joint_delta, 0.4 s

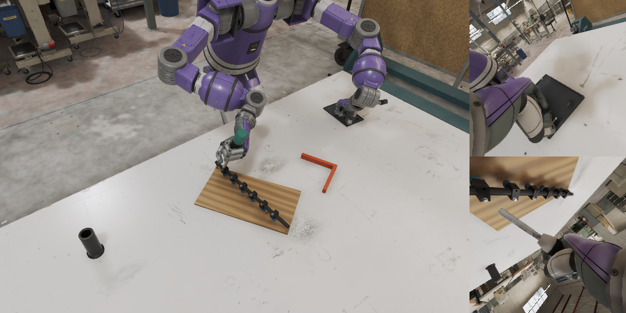R joints 103 63 -92 105 4 -96 -3, 542 -483 946, -1 -100 0, 91 -1 -42, 0, tips 35 64 103, 20 37 69, 5 36 68, -9 34 62. L joints 108 25 -104 69 102 -103 -155, 472 178 760, -2 1 -100, 94 -35 -3, 3, tips 17 -34 106, 18 -61 108, 6 -44 74, -10 -40 66. Torso joints 370. Base. Camera 1149 -800 1596, -61 39 -69, 53 85 1

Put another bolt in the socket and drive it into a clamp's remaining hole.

R500501502501503501500500t499501499i501509488m501508492r499509491 L497498500496498502498499t500500500i500501500m500500500r500500500 B500500500
